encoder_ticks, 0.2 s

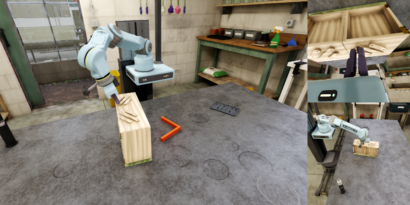R joints 49 69 44 44 -55 102 -142, 633 -346 200, 1 32 -95, -100 3 0, 6. Torso joints 549. Base. Camera 1268 -449 521, -81 35 -48, 41 91 -2
2607,2834,2552,2547,1419,3205,434,6,549,0,0,2048

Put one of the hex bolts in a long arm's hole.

2608,2835,2553,2551,1420,3200,436,5,549,0,0,2048
